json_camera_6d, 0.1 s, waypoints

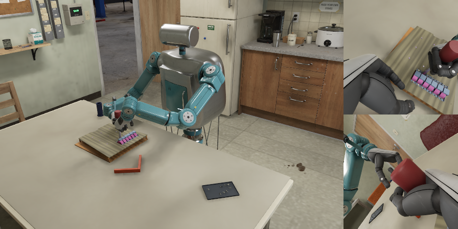R -241 37 1656, 94 16 -30, -34 47 -82, 0, tips 35 65 102, 20 39 66, 6 39 65. L -232 65 1560, 30 31 90, 84 -54 -9, 14, tips 15 -26 124, 15 -68 125, 7 -44 74. Base. Camera 899, -3 -90 -43
{"right": {"position": [-0.241, 0.037, 1.656], "rotation": [-0.011, -0.868, -0.496, -0.335, 0.471, -0.816], "gripper": 0.000, "thumb": [0.035, 0.065, 0.102], "index": [0.020, 0.039, 0.066], "middle": [0.006, 0.039, 0.065]}, "left": {"position": [-0.232, 0.065, 1.560], "rotation": [-0.459, -0.782, 0.422, 0.837, -0.540, -0.090], "gripper": 0.014, "thumb": [0.015, -0.026, 0.124], "index": [0.015, -0.068, 0.125], "middle": [0.007, -0.044, 0.074]}, "base": [0.000, 0.000, 0.000]}

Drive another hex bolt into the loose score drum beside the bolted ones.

{"right": {"position": [-0.242, 0.024, 1.650], "rotation": [-0.025, -0.872, -0.488, -0.334, 0.467, -0.819], "gripper": 0.000, "thumb": [0.034, 0.068, 0.100], "index": [0.021, 0.047, 0.056], "middle": [0.006, 0.047, 0.058]}, "left": {"position": [-0.232, 0.066, 1.559], "rotation": [-0.458, -0.783, 0.420, 0.838, -0.538, -0.090], "gripper": 0.014, "thumb": [0.015, -0.027, 0.124], "index": [0.015, -0.067, 0.125], "middle": [0.006, -0.044, 0.074]}, "base": [0.000, 0.001, 0.000]}
